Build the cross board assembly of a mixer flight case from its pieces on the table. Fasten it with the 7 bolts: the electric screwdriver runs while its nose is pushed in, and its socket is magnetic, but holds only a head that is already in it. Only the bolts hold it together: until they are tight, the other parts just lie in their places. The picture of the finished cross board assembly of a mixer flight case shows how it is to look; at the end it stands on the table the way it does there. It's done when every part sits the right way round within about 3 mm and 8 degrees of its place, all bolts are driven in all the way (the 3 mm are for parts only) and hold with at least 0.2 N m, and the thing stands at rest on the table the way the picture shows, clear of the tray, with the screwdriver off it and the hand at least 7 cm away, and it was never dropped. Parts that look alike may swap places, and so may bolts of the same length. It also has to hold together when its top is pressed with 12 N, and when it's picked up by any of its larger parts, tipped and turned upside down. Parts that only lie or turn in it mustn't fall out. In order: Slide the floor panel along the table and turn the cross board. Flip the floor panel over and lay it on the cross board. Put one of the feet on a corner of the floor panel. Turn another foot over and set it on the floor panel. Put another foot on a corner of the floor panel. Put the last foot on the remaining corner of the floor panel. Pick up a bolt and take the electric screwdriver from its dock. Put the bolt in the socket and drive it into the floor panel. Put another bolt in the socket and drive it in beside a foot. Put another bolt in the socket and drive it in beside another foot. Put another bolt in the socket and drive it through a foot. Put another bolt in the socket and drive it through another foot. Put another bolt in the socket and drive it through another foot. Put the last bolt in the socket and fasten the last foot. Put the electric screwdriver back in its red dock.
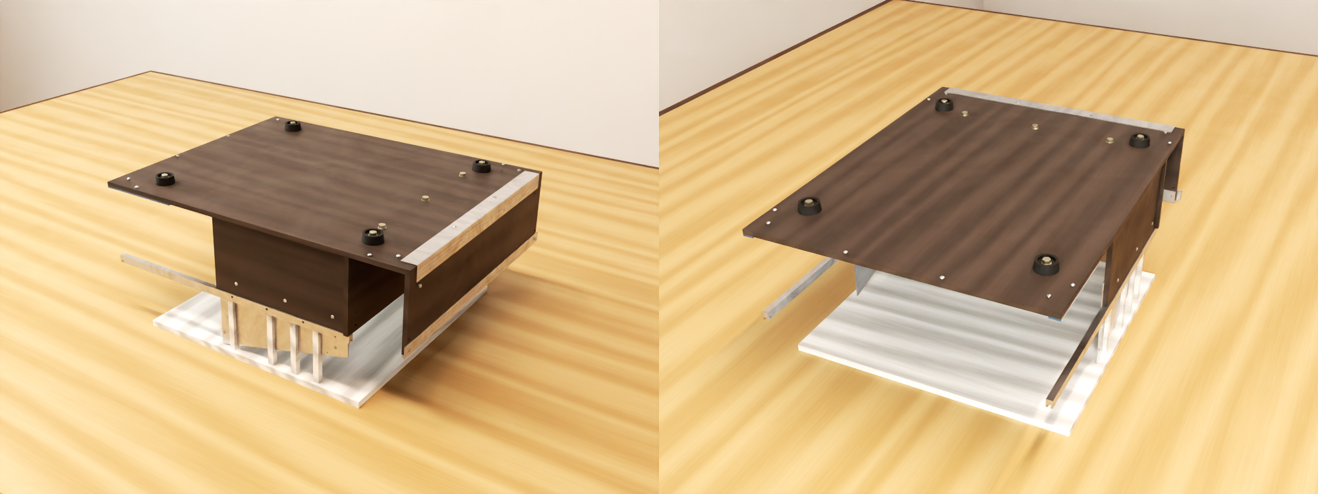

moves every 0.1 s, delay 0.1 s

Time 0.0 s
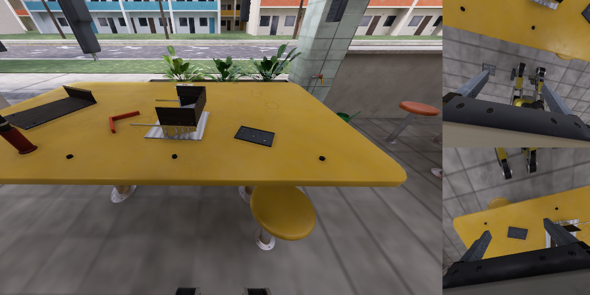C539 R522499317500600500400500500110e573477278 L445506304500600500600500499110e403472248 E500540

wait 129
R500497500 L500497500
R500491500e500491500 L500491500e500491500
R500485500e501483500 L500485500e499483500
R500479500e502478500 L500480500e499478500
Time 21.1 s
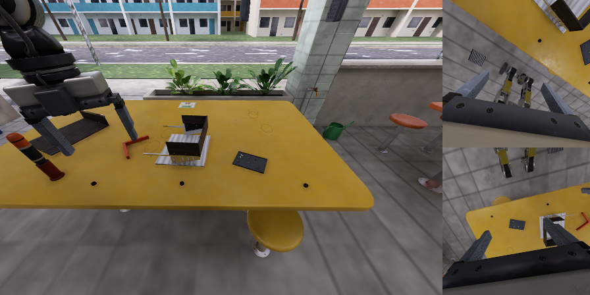C539 R522498317500600500400500500110e573477278 L437549311505600499594496534110e381515268 E500540

L495500503501500504500
L498500501
hold
hold
hold
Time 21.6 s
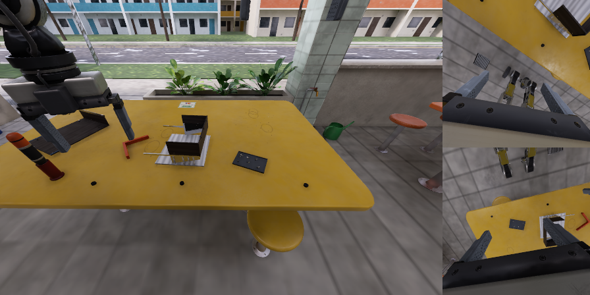C539 R522498317500600500400500500110e573477278 L435548312500600500594500534110e381514268 E500540

hold
E507502
E528508
E555515
E572520
E569519
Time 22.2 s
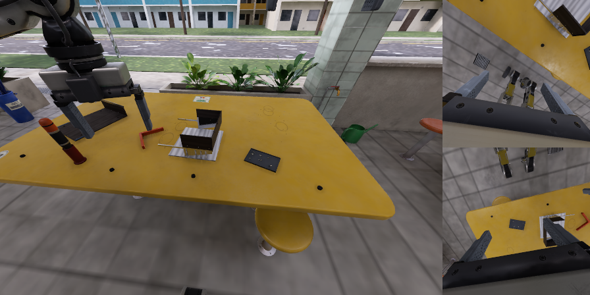C541 R530498315500600500400500510110e577476271 L443548318500600500597500525110e385513279 E506541

E546513
hold
hold
hold
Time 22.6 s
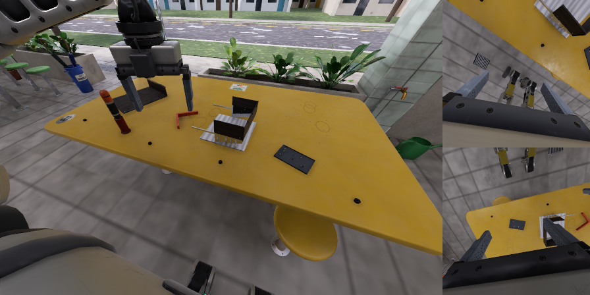C545 R550496306500600500406500533110e585475253 L466546329500600500600500501110e401512306 E520545

hold
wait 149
B500500502
R498500501 L498500499 B500500507
R495500503500498500500 L494500498500499500500 B500500515
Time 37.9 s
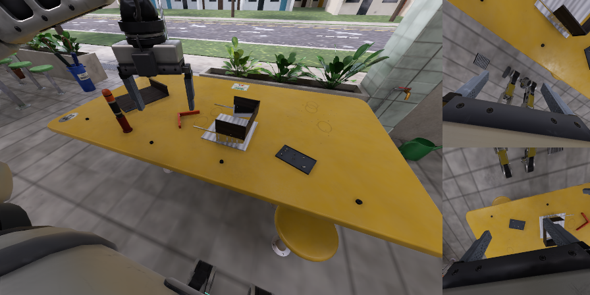C545 R550496305500600500406499534110e585475252 L466546330500600500600500501110e401512307 E520545

R492500505500497500500 L490500498500498500500 B500500522
R490500506500497500500 L487500497500497500500 B500500529
R490500506500497500500 L487500496500496500500 B500500536
R490500505500497500500 L488500496500496500500 B500500543
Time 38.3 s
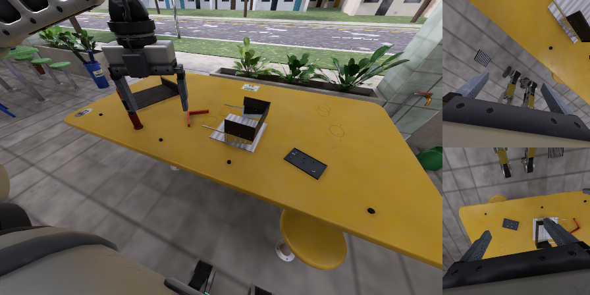C545 R547496308499600500405499530110e583475253 L462546328500600500600500504110e399513305 E520545

R490500505500497500500 L488500496500497500500 B500500549
R491500505500497500500 L489500496500497500500 B500500555
R491500505500497500500 L489500496500497500500 B500500561
R491500504500497500500 L490500496500498500500 B500500566
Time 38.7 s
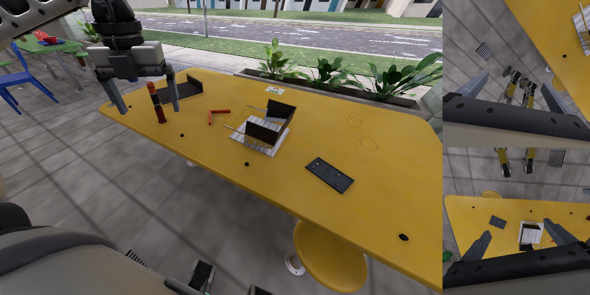C545 R543496310499600500403500525110e579475255 L457546327500600500600500509110e396515303 E520545

R492500504 L491500497500498500500 B500500570
R493500503500498500500 L492500497500498500500 B500500573
R494500503501498500500 L493499497500498500500 B500500577
R494500502501498500500 L494499497500498500500 B500500580
